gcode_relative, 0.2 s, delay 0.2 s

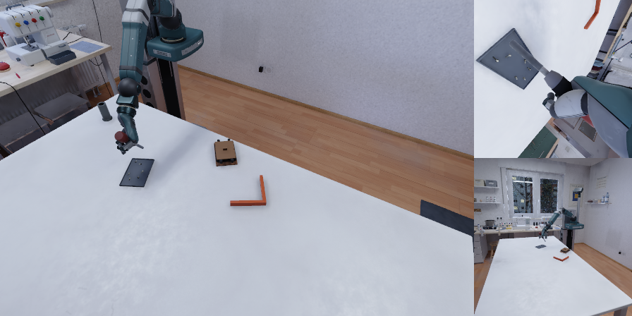R 299 -728 138, -35 -78 -52, 92 -19 -34, 0, tips 35 64 103, 20 38 67, 6 38 66. Base. Camera 972 -1139 780, -29 64 -71, 90 43 2

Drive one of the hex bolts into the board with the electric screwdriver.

G91 G1 X4.2 Y1.4 Z-0.3
M100 (middle) -0.2 0.2 1.1
M100 (base) 27.1 -0.2 -0.7
